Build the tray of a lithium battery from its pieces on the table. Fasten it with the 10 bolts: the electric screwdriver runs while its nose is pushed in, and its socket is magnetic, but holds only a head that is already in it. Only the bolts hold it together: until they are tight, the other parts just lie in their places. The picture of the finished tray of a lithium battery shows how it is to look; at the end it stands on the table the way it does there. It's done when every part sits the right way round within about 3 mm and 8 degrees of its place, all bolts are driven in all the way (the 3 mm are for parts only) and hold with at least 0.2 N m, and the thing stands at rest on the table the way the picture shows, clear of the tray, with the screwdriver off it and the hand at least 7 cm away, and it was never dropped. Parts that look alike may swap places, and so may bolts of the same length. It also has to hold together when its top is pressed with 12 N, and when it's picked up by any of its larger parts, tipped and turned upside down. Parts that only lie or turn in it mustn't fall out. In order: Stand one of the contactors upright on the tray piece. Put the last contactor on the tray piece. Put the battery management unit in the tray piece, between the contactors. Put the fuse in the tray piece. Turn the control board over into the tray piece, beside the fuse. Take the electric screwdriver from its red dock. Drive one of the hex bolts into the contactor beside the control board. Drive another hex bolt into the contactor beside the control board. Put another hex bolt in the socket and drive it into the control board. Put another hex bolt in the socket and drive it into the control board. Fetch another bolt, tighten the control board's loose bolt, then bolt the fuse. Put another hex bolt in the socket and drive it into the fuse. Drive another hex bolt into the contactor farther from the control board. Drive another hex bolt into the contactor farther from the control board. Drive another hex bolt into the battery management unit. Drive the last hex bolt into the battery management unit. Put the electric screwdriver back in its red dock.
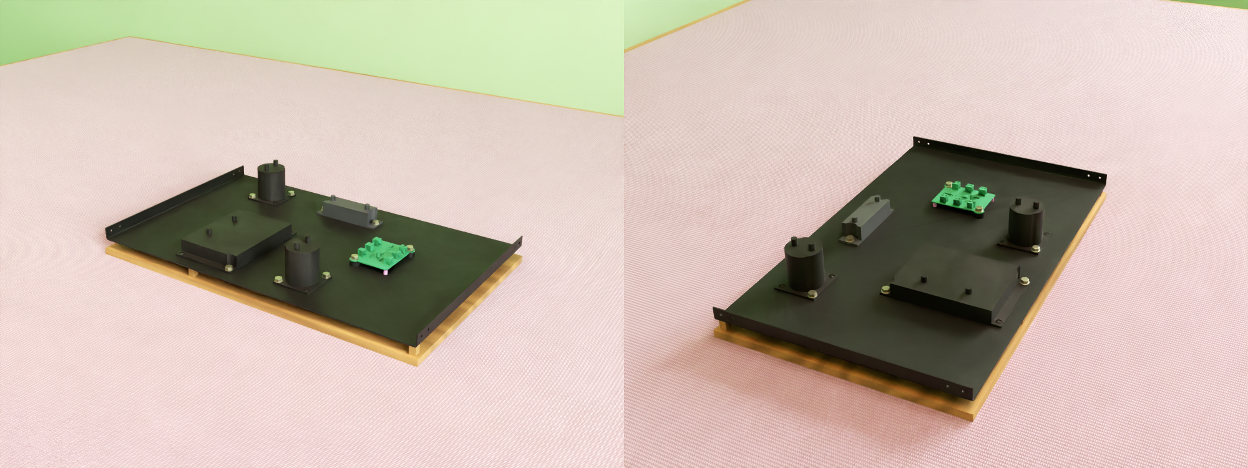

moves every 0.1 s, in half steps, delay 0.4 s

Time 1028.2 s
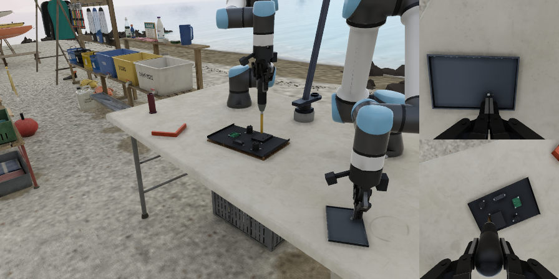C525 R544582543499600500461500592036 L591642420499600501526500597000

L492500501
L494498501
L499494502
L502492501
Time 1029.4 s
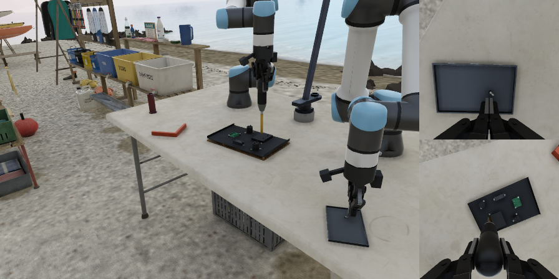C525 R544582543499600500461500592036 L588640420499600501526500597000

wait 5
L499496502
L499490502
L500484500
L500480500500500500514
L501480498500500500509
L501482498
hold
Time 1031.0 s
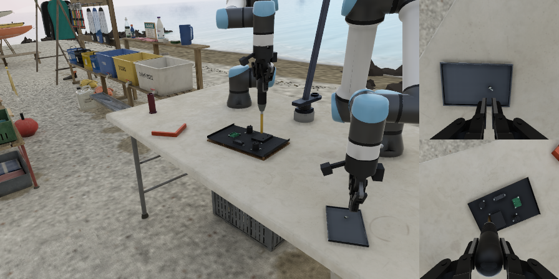C525 R544582543499600500461500592036 L588635420499600500526500597008

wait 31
L500500500500494500500
L500500503500478500500
L498498506500462500500
L496498509500450500500
L496500509500448500500
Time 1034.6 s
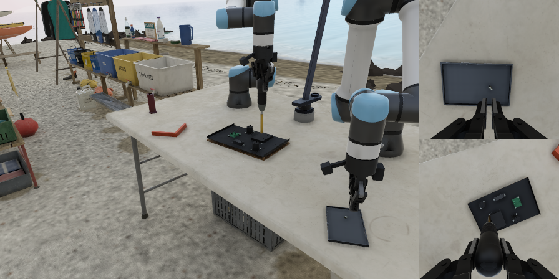C525 R544582543499600500461500592036 L588635420499600501526500597008

L498502506500454500500
L499502504500468500500
L500500503500486500500
hold
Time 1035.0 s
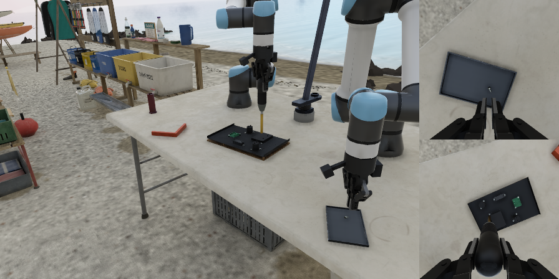C525 R544582543499600500461500592036 L587635422499600500495500600008

hold
hold
hold
hold
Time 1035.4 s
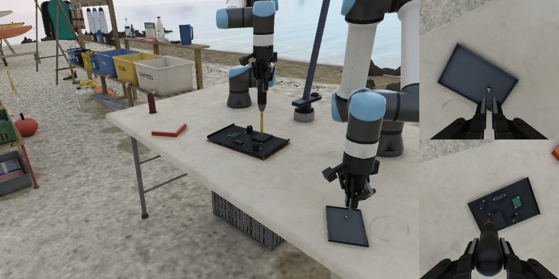C525 R544582543499600500461500592036 L587635423499600500476500597008

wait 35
L500504500500498500500
L500510500500496500500
L502518501500496500500
L500524503500494500500
L500526503500492500500
L500522500
L501516498498498499500
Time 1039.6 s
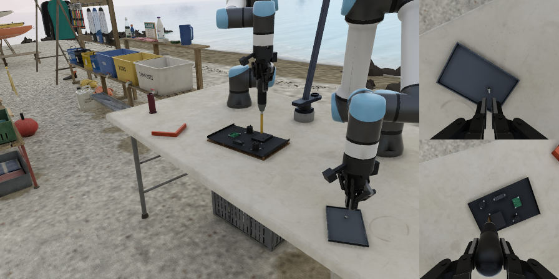C525 R544582543499600500461500592036 L587636423499600500475500597008

L500512500
L499508502
L500506500
L500504500
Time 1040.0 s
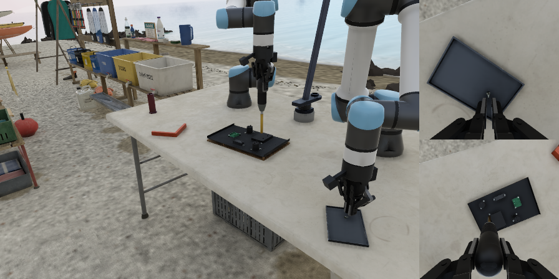C525 R544582543499600500461500592036 L587641423499600500471499596008

hold
L500500500
hold
hold
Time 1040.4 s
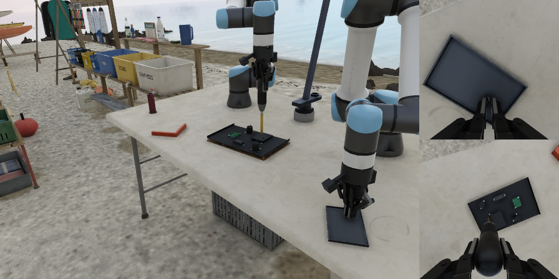C525 R544582543499600500461500592036 L587643423500600500470500595008

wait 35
L500500500500500500492
hold
hold
hold
hold
hold
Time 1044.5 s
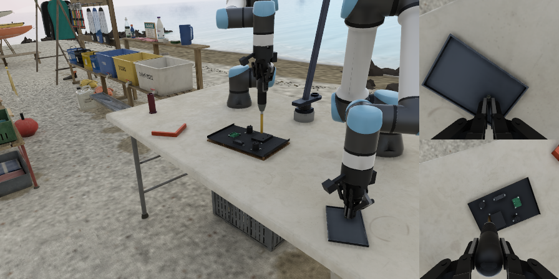C525 R544582543499600500461500592036 L587644423500600500470500595002

hold
hold
L500500500500500500507
hold
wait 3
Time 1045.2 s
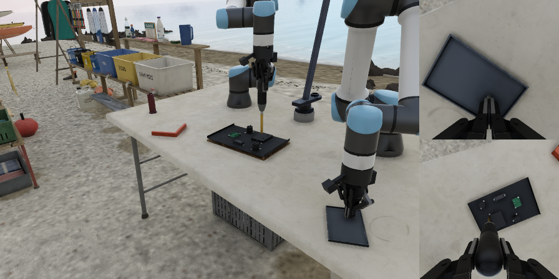C525 R544582543499600500461500592036 L587644423500600500470500595002

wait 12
L500502500
L500504500
hold
L502502501
L502498501
L500490500500500500490
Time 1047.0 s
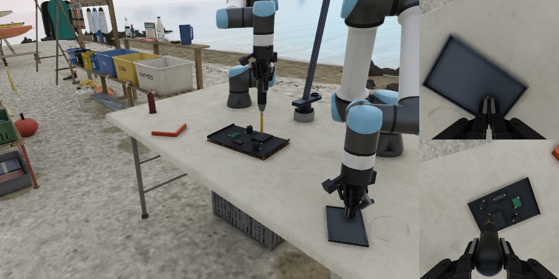C525 R544582543499600500461500592036 L587644423500600500470500595002

L500482500
L500478500
L500476500
L500476500
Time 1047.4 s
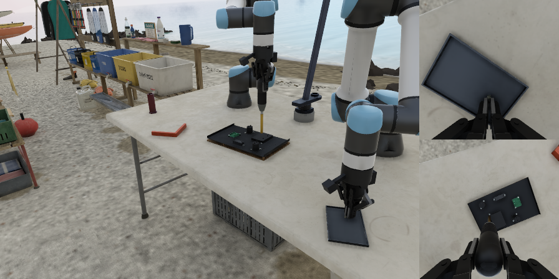C525 R544582543499600500461500592036 L588644423500600500470500595002

L498480499
L500488500
hold
hold
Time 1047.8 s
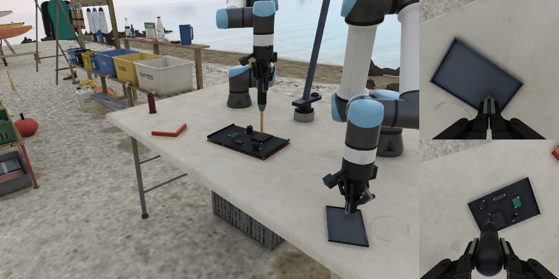C525 R544582543499600500461500592036 L588639423499600499470500595002

hold
hold
hold
hold
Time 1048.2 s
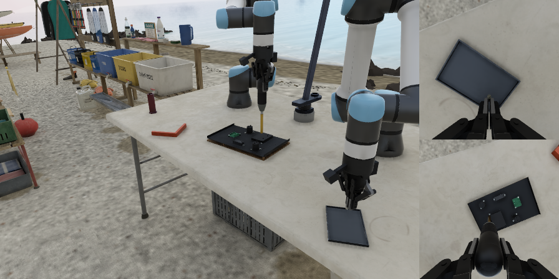C525 R544582543499600500461500592036 L588636423499600500470500595002

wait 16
L499498502502500501500
L495488514508506503500
L490478527514512505500
L481478548522522511500
L474486568531532518500
L467486578537538525500
L462488581539540529500
L462490581537538530500
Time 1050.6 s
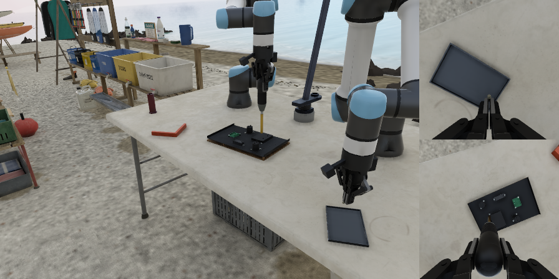C525 R544582543499600500461500592036 L585633429495599509480490597002

L465492581538538533500
L468492581535536536500
L468492581533534539500
L465490581532532544500
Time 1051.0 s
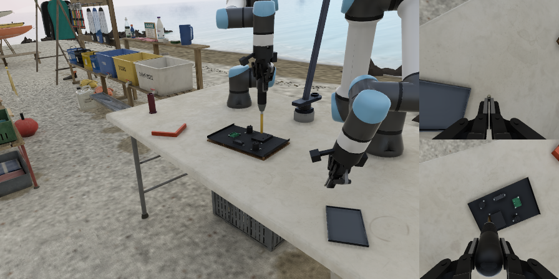C525 R544582543499600500461500592036 L577630447484591537513464593002

L464492578532528544500
L464494578531526545500
L466494579529524549500
L468492581529522551500
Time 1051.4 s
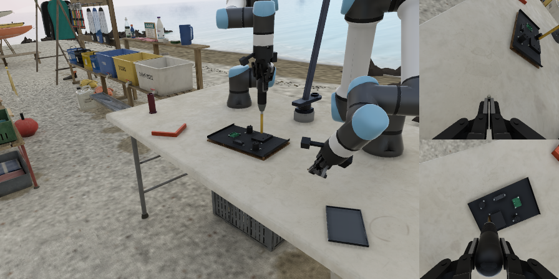C525 R544582543499600500461500592036 L571629462474576560544454577002

L468490581529518551500
L464490578528514553500
L464492575528512553500
L469492572526508552500
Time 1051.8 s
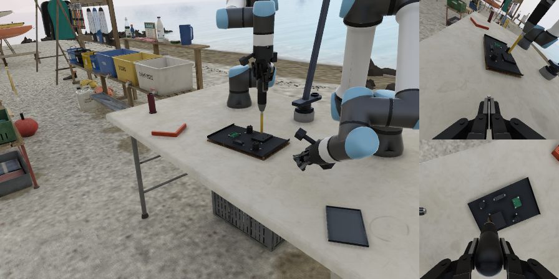C525 R544582543499600500461500592036 L563627480466550580572460556002

L473490567523504549500
L480492547518502536500
L487498530513502522507
L494502515506500512500
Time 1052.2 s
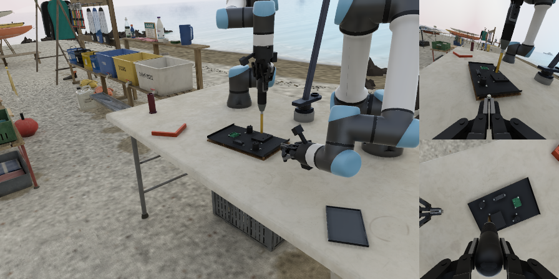C525 R544582543499600500461500592036 L556625497462519591590483541002

hold
hold
hold
hold
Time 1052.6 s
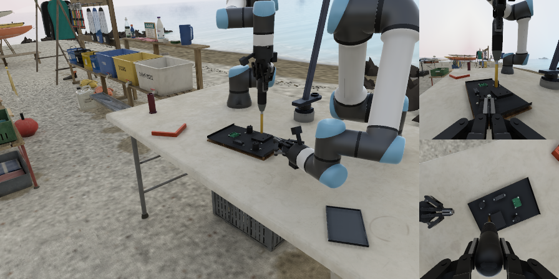C525 R544582543499600500461500592036 L552624506461500592592500539002

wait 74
R502494494
R505486476
R509474454
R512464437
R514456424
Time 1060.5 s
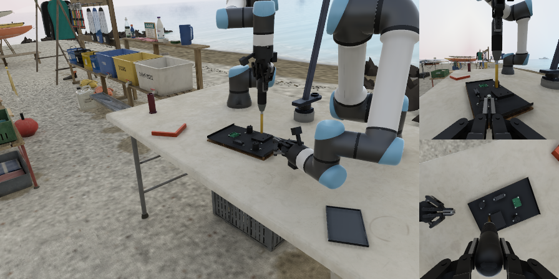C525 R544582543499600500461500592036 L552624506461500592592500539002

R518456419
R521458418
R519460424
R516464432
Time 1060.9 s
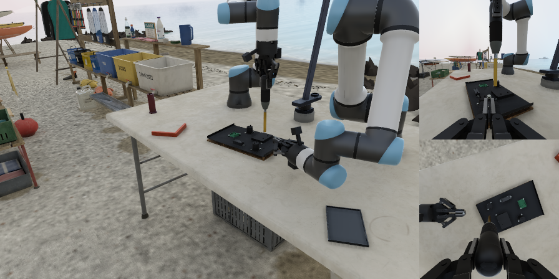C525 R546574529499600500461500592036 L552624506461500592592500539002

R509480447
R503498465
R500510483
R502514494
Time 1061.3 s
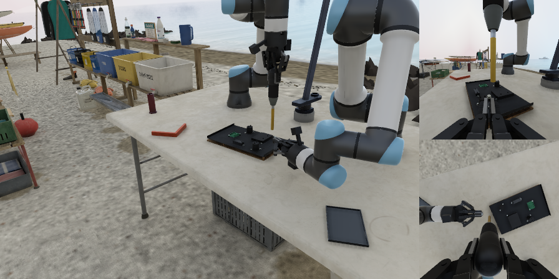C525 R550566513499600500461500592036 L552624506461500592592500539002

R501512498
R500506500
hold
L500498500
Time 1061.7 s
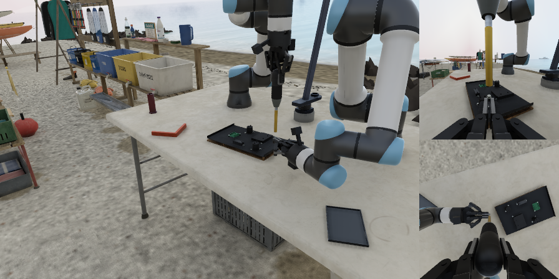C525 R551567508499600500461500592036 L552624506461500592592500539002

R500498500
hold
hold
hold
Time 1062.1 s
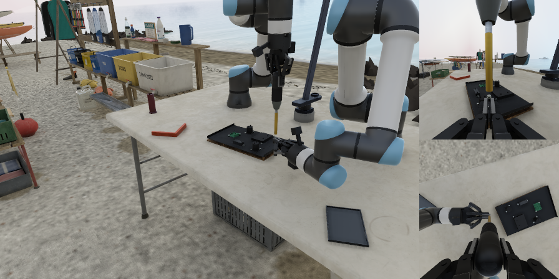C525 R551568508499600500461500592036 L552624506461500592592500539002

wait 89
R500502500
R500504500
R501506498
R501506498
R500508500
R500506500
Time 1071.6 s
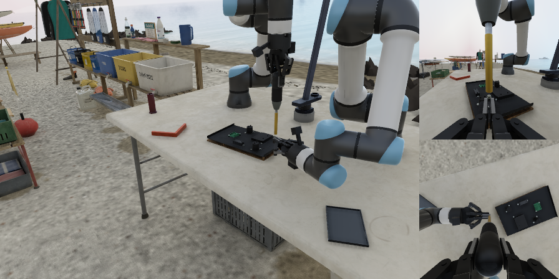C525 R551569508499600500461500592036 L552624506461500592592500539002

R500506500
R500506500
R500504500
hold
